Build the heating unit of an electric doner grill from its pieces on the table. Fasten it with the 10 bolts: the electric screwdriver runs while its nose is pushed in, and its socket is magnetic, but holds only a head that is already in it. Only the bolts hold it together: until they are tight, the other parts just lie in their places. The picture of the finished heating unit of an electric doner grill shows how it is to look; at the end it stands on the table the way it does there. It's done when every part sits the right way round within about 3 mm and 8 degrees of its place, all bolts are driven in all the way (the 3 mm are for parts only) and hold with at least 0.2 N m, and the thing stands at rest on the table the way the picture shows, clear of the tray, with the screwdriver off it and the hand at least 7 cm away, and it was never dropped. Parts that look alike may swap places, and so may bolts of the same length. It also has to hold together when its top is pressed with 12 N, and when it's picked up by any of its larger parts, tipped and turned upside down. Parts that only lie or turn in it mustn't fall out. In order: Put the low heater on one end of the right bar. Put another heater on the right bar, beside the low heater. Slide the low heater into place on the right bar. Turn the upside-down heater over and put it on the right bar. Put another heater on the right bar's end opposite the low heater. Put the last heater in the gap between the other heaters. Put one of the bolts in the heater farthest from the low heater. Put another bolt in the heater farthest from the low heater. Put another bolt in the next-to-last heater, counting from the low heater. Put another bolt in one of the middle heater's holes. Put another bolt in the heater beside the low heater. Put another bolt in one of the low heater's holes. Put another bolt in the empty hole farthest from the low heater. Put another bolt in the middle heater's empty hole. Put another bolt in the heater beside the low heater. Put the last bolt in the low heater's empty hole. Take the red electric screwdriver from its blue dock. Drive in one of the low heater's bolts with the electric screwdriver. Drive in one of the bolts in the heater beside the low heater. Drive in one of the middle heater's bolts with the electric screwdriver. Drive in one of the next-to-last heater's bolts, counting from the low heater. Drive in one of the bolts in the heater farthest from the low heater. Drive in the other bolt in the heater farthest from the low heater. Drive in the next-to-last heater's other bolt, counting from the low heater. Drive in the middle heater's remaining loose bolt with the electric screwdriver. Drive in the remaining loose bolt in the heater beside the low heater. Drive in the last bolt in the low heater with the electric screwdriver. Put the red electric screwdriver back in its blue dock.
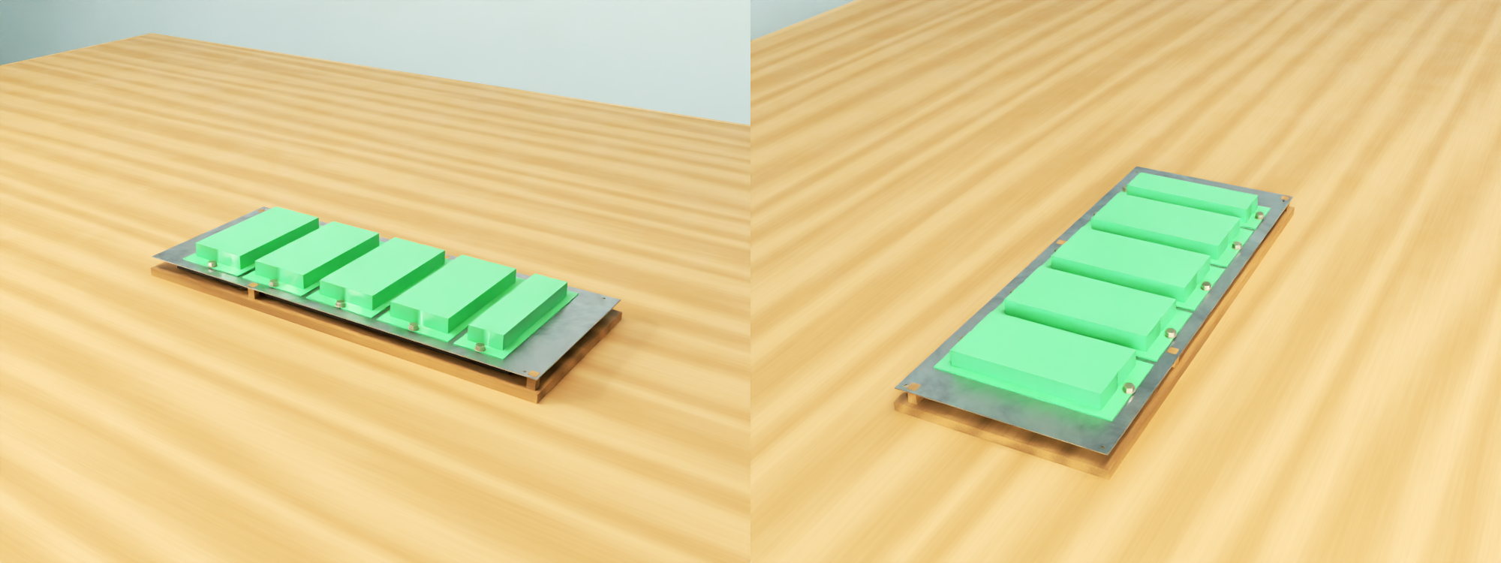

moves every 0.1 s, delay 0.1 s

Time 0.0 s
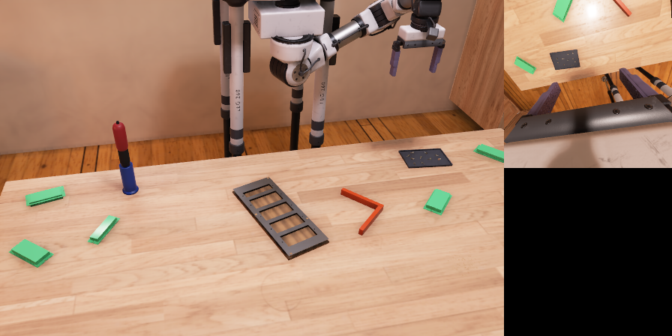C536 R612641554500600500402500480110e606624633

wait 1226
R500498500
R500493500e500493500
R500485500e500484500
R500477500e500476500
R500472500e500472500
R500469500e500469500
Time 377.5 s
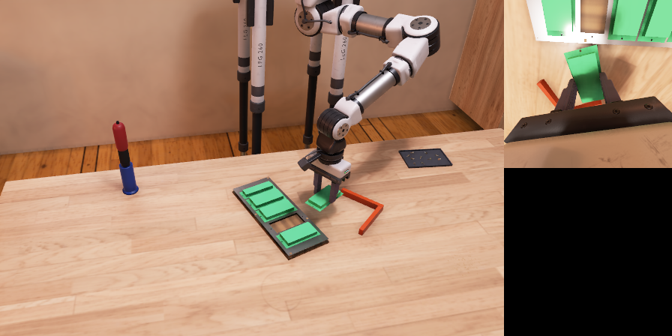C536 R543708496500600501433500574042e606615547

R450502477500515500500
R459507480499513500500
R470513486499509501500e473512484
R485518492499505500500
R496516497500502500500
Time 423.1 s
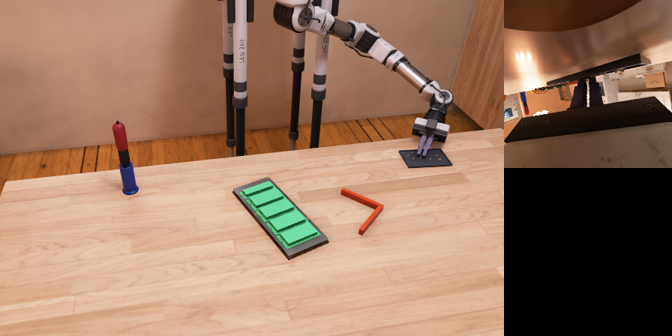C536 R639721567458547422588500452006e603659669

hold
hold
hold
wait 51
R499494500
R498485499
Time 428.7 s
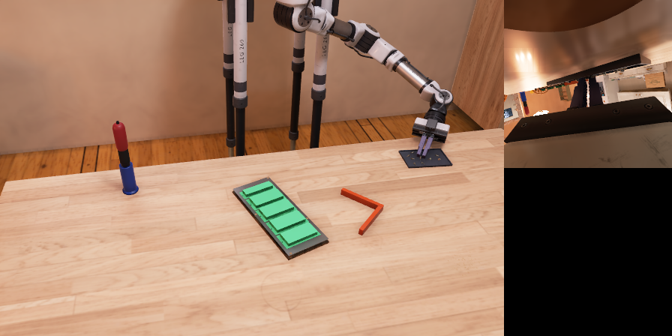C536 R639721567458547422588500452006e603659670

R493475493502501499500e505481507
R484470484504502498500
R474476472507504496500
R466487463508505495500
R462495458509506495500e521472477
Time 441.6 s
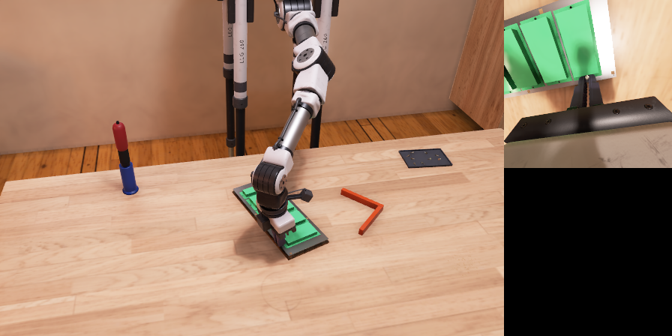C536 R517720466515598512549504413006e539629537

R500503499
R500503498
R502502499
hold
R502502500
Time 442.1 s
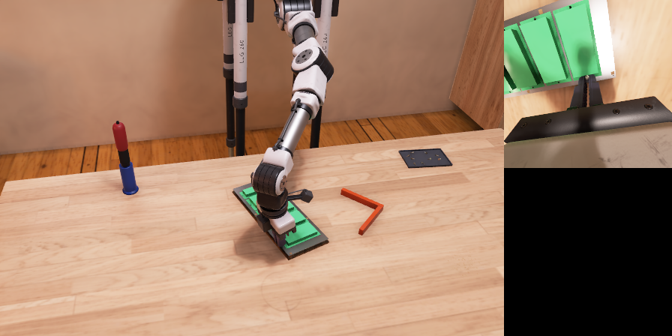C536 R518720466515598513549504413006e539630537

R501502500
R500502500
hold
R500503499
hold
hold
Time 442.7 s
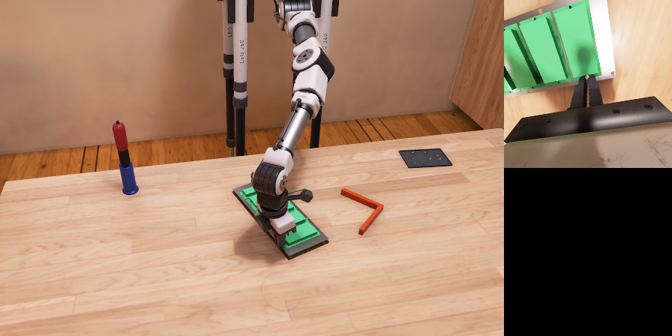C536 R518720466515598513549504413006e539630537

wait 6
R500503499500500500514
R500503499500500500510
hold
hold
hold
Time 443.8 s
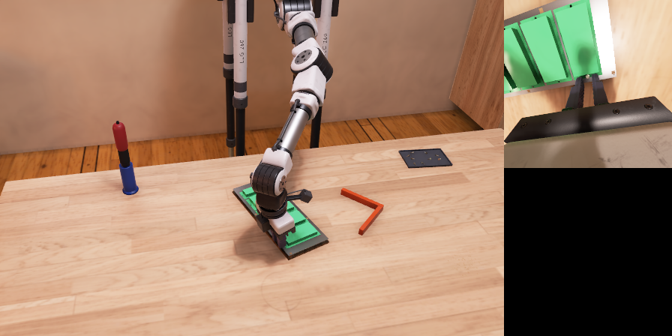C536 R517720466515598513549504413017e538630537

hold
hold
hold
hold
hold
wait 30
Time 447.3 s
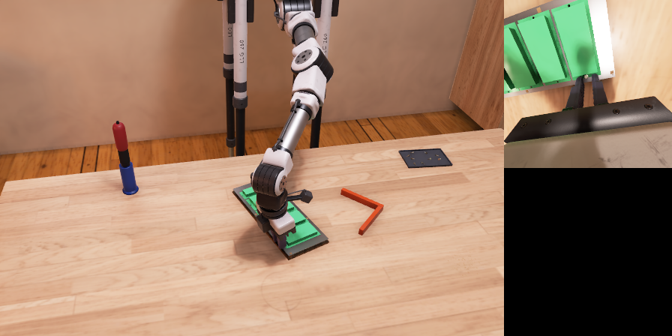C536 R517720465515598512549504413016e538630537

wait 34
R501501501
R501494501
R500485501
R500470502
R502460504
R515464512e531463505
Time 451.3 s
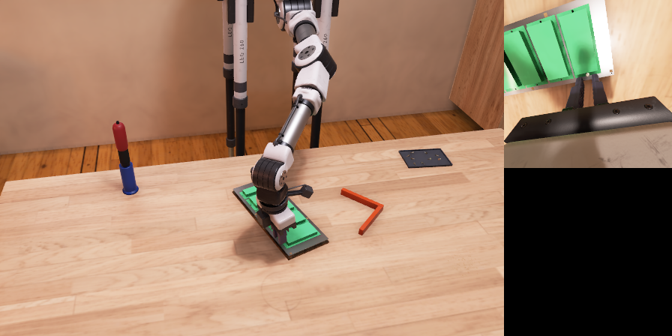C536 R517712466515598512549504413016e543622537

R529476521
R541488527
R544496530e549475518
R545500532
R545501533
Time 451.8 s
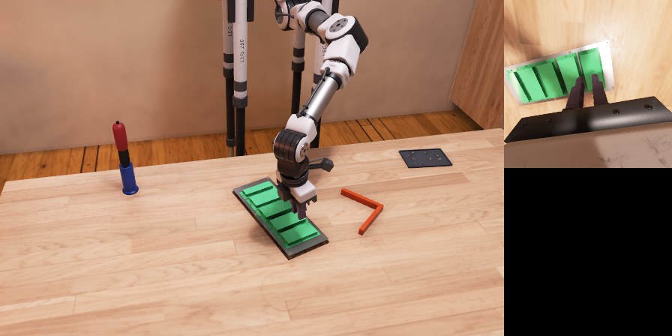C536 R534703478515598512549503413016e566607544

R544501533e540482523
R542501531
R539500529e536492525
R535499526
R528499520
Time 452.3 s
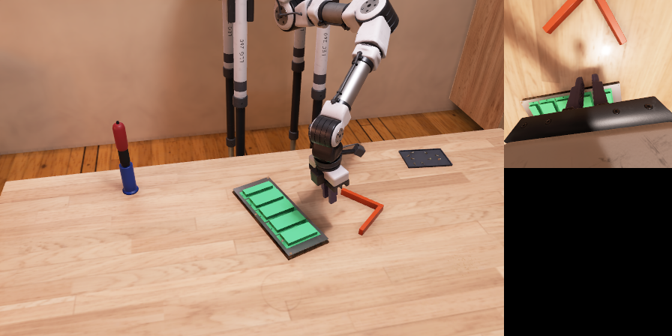C536 R555703493515598512549503413016e585601557

R521499515
R511500508
hold
hold
R500500500
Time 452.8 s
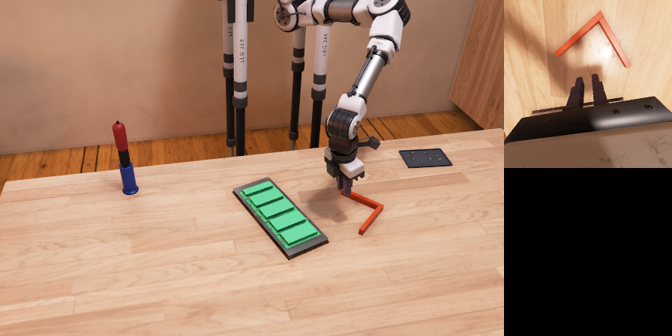C536 R563703499515598513549504413016e590600560

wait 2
R501500500500501500500
R503501501500503500500
R507502503501505499500
R512503504502508499500
R516504506503511498500
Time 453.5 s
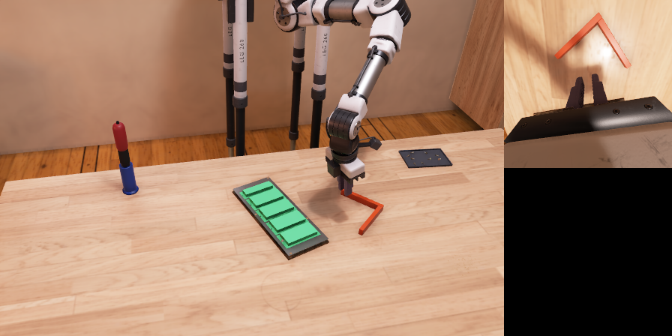C536 R564703499516598513544504410016e590600561

R520505507504514498500
R523506509506516498500e509507506
R528506511507519497500
R531507513508521497500
R533507515509523497500e512508510
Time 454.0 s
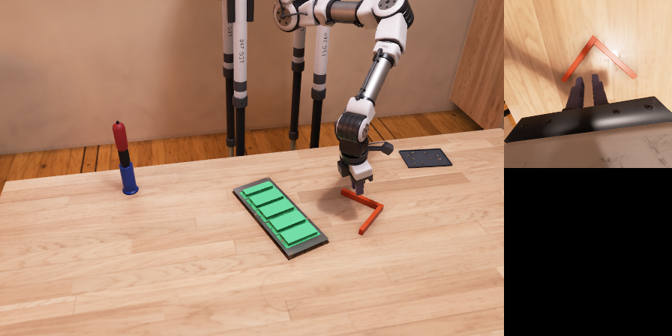C536 R576706504524596516518512402016e595603564

R536507516510525498500
R538507518512527498500e514509513
R540507520514529498500
R540507521516530498500e514510514
R541505522517530498500e514511515
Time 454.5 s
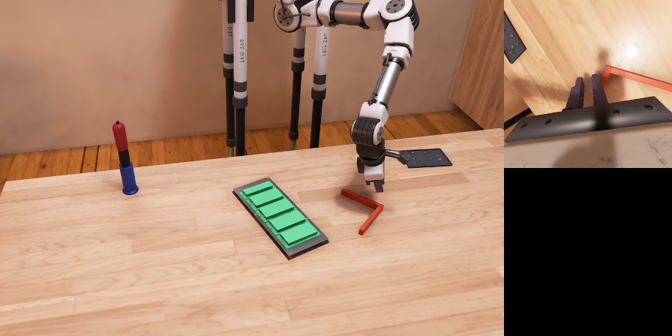C536 R595710512536591521473532409016e602607571

R541506525519530499500e514512516
R541505527521531500500e514510517
R541504527522531500500e513510517
R540503528523530501500e513510518
R539504529525529502500e512511518
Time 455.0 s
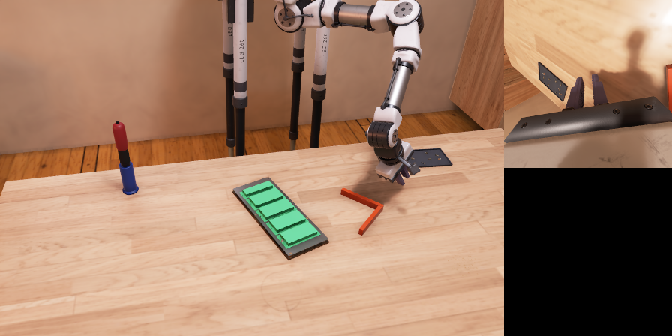C536 R616712525550582529434557451016e609613580

R537501529526528502500e512510518
R535502529526527503500e511511519
R532501528526526503500e511510519
R531501528527525504500e510511519
R528499528527523504500e509509518
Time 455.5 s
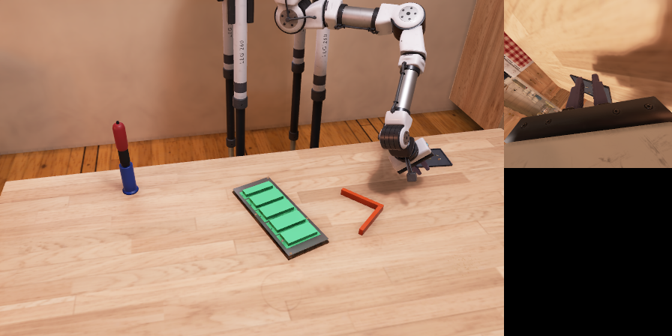C536 R633713540562570536422561514016e614617589

R526500528526521505500e508510518
R523499526525519505500e507509518
R522499524524517505500e506509517
R519499522523515504500e505508515
R517497520521513504500e505506514
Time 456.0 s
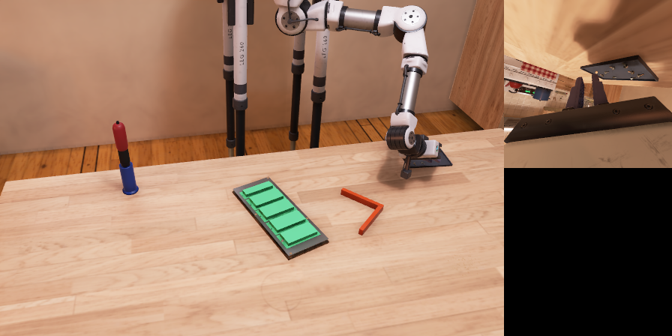C536 R646713553570558542431537563016e618622598

R514498519519512504500e504506513
R512499517517510504500e504506512
R510500514515509504500e503507510
R509497512513507503500e502502509
R506501511510505503500
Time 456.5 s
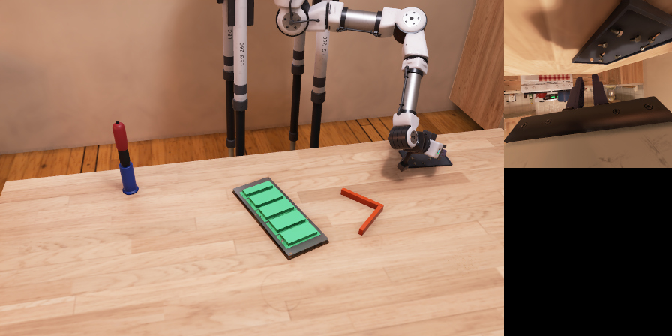C536 R652712562574550545443510582016e620625604

R504499507508503502500e501503505
R503497504505502501500
hold
R501499501
hold
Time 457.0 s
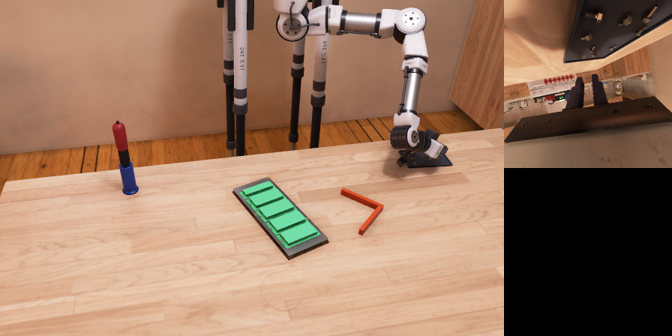C536 R654712565575547547447500585016e620625605

hold
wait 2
R500504500500500500504
R500511500
R500516500
R500516499
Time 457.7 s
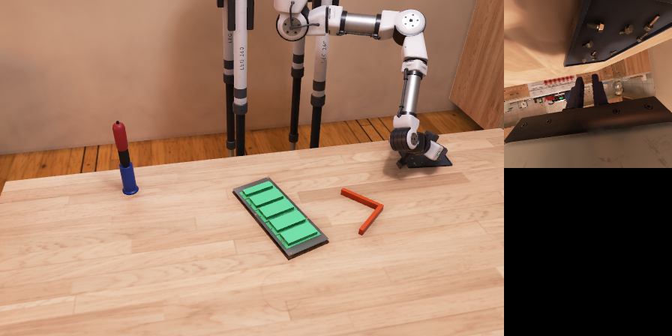C536 R654716565575547547447500585020e620628605

R500511499500501500497
hold
hold
R500500500
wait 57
R500501500500499500494
R501505501501497500500
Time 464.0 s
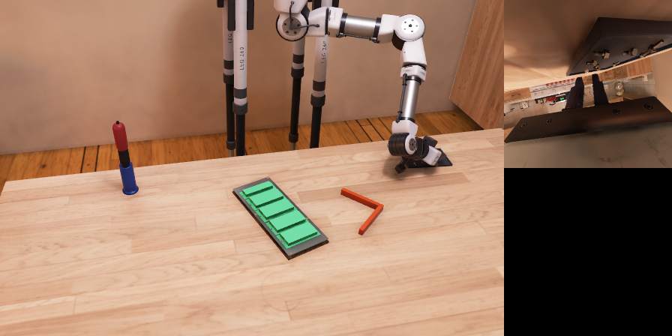C536 R654719565575547546448500585017e620630604

R501508501501495500500
R500508501500496500504
R500506500
R501503501500499500500
hold
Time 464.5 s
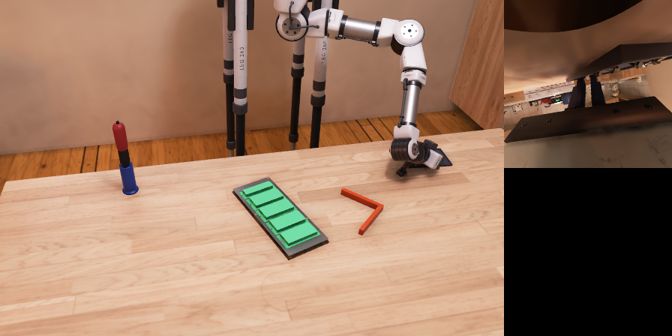C536 R654721565573547550443500582011e619634602

R500502500
R499502500500500501489
hold
hold
R500502500
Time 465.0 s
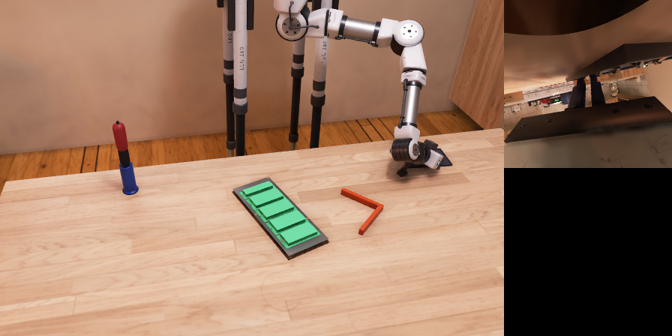C536 R654721565572546551443499582007e619634602

hold
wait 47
R500501500
R500493501
R498483500499501501500
R488475494496501505500
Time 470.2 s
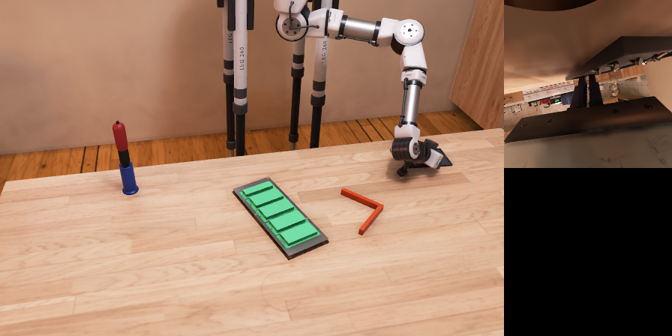C536 R654718565572547551443499582006e620631604

R475475484492500511500e502476510
R464483474489500517500
R457494466486500520500
R452501463485501522500
R450499462485501523500e501505506
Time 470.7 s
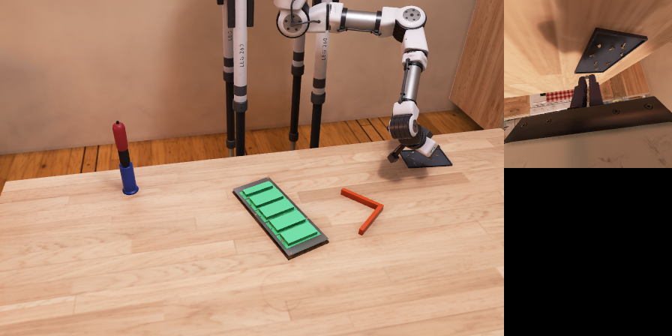C536 R636711552555574538444500583006e621626608

R448497461485501523500
R449496461485500523500
R450498461485501522500
R451496461486501520500e500515496
R450496461488501518500
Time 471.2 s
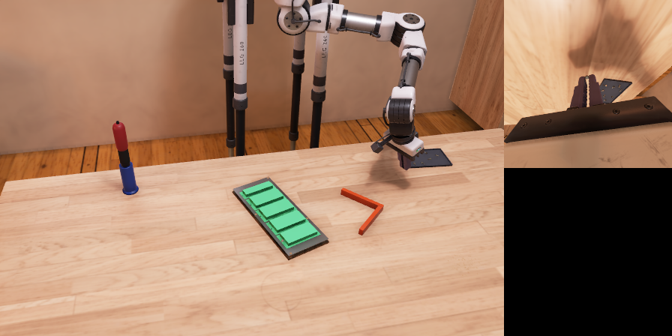C536 R611709532523596515445500584006e621632608

R450496461489501517500
R450496461490501515500e495516481
R450499462491501513500
R450500463493501511500
R451499463494501510500e488513471
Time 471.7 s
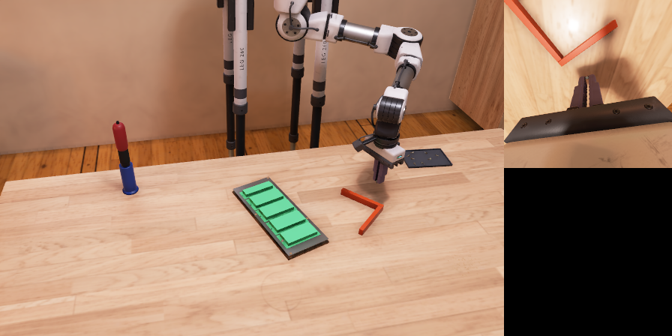C536 R585708513499600499447500585006e617640598

R452500463495502508500
R452501462495502507500
R452502463496501505500e480508463
R453502464497501504500
R454500464497502504500
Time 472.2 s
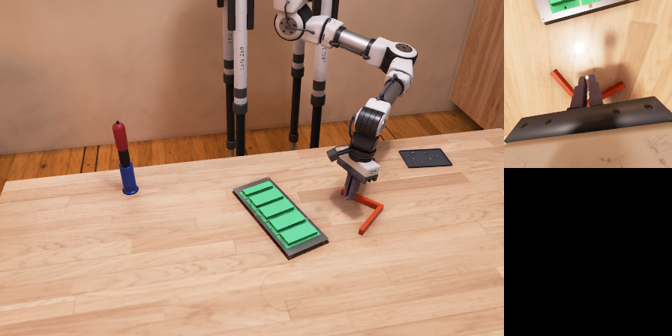C536 R561708494488599493449500586006e608645580

R456500465497502504500e475505465
R460505468497502504500
R467513472497501503500
R479519482
R490520492499500501500
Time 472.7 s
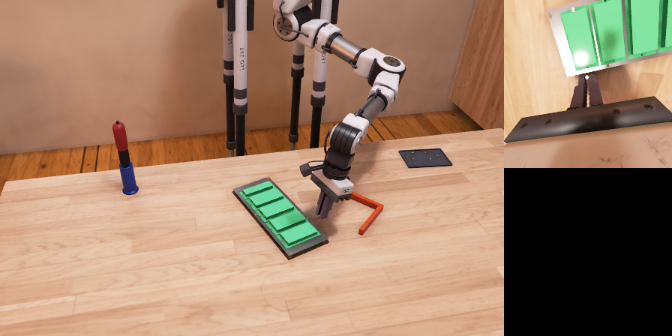C536 R543712479482598489451500587006e596649566

R498514498
hold
hold
hold
hold
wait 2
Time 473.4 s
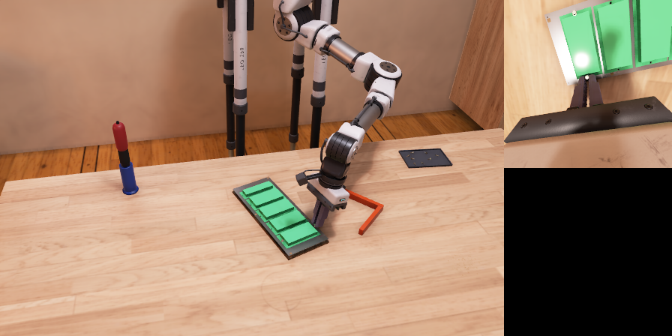C536 R542716479481598489451500587006e595651566

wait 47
R500503501e500498500
R499506501
R499506501
R499505501
R500503501
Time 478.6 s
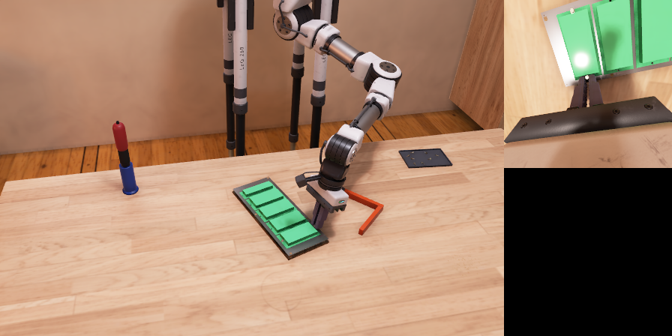C536 R542718479481598489451500587006e595651566

R500502500
R499501500
R499501499
R500501499
R501501499
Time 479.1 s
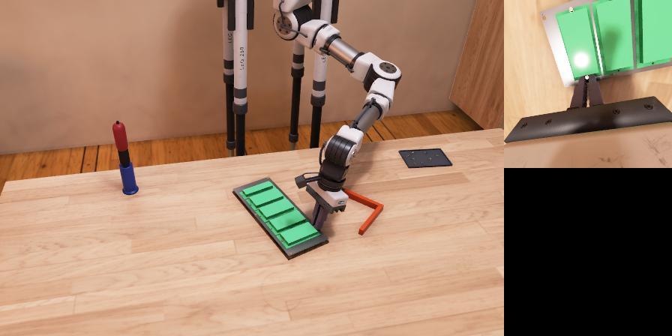C536 R542718479481598489451500587006e595652566

R502501501
R501502502
R500502502
R498501501
R498500499
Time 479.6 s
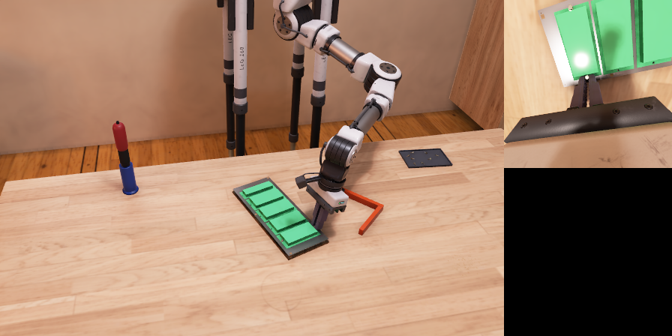C536 R542719480481598489451501587006e595652566

R499500498
R501501498
R501501499
R501502501
R500501502
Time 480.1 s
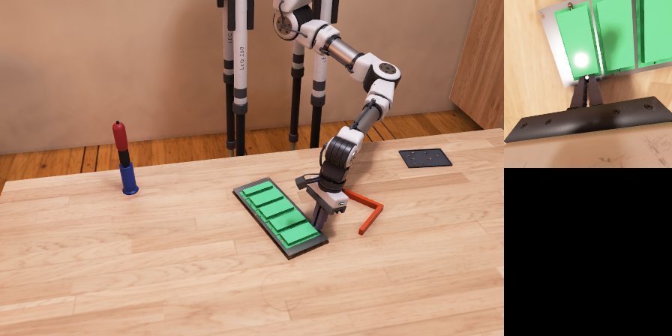C536 R542719480481598489451500587006e595652566

hold
R499500500
hold
R499501499
R501501499
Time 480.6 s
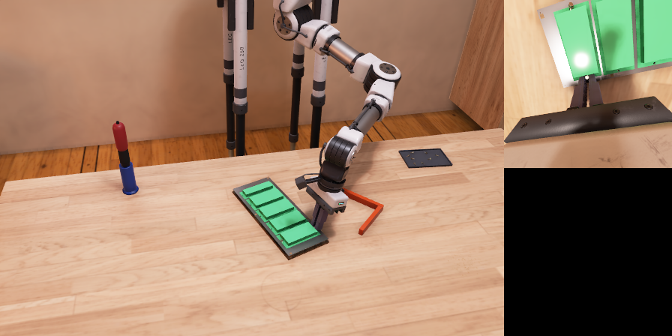C536 R542720480481598489451501587006e595653566

R501501500
R501501501
R500501501
R499501501
R499501500
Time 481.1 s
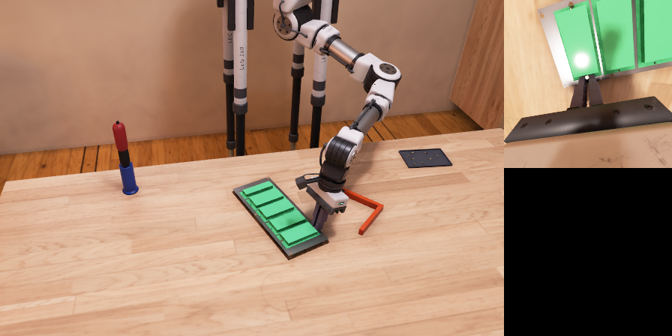C536 R542720480481598489451501587006e595653566

hold
R499501499
hold
hold
hold
hold
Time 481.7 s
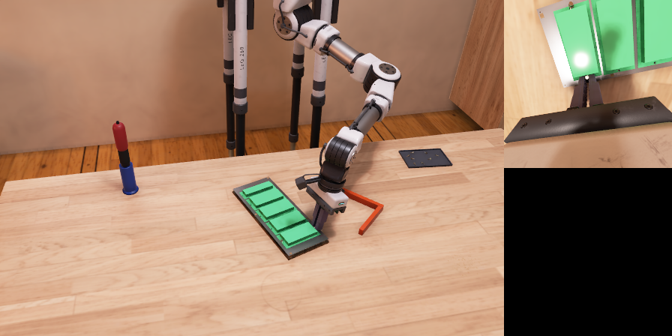C536 R542720480481598489451500587006e595653566

hold
R499501499500500500515
R499501499500500500510
hold
hold
hold
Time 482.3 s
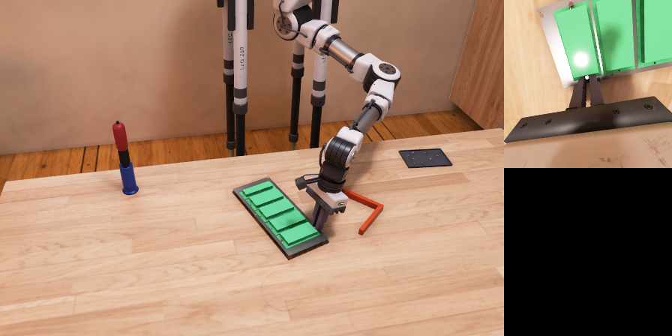C536 R542720480482598489451500587016e595653566

hold
hold
hold
hold
R500501500
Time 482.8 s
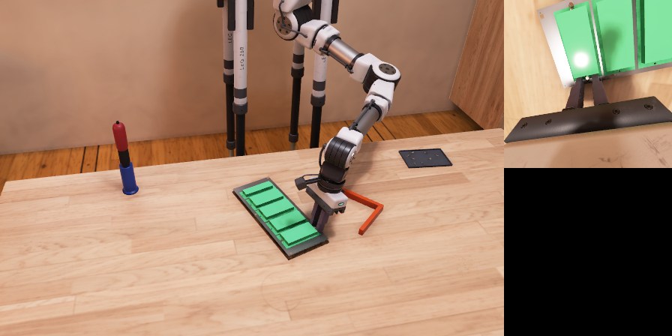C536 R542720480481598489451500587016e595653566

hold
hold
hold
hold
hold
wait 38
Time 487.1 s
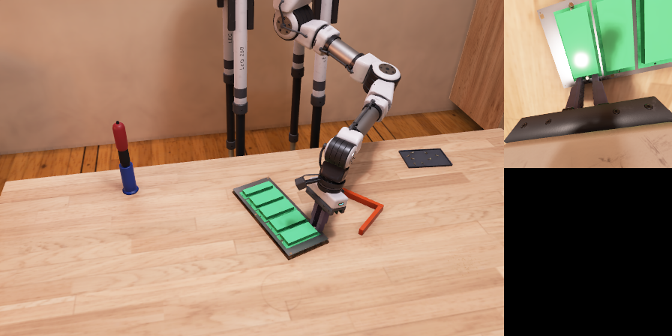C536 R542720480481598489451500587016e595653566

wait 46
R500500500
R502494501
R505485502500501500504
R512477509500504500500e513487509
R519475518500509500500
R529482529500515500500
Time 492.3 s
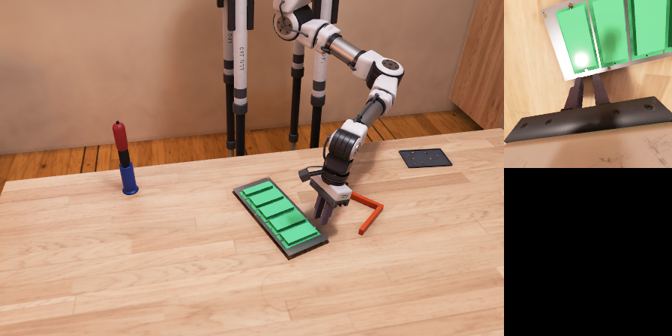C536 R546712483481598490456501590020e599649569

R536491536500519501497e527495534
R541498540501522500500
R542499540501522500507
R541499539501522499500
R541498537501521498500e518494535
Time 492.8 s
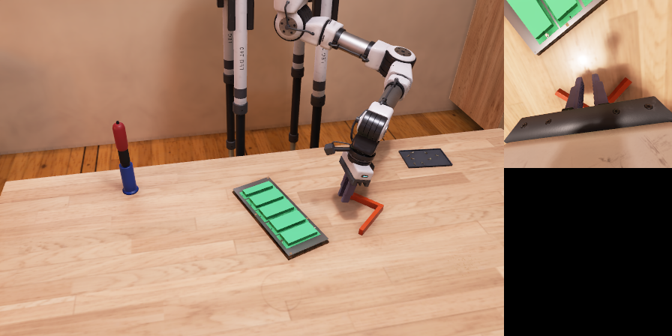C536 R566709503479598498491500600017e612648588

R541499537500520496500
R542500537500518493500e515487535
R542502538500516490500
R543501537499514486500
R544502537497511483500e512483540
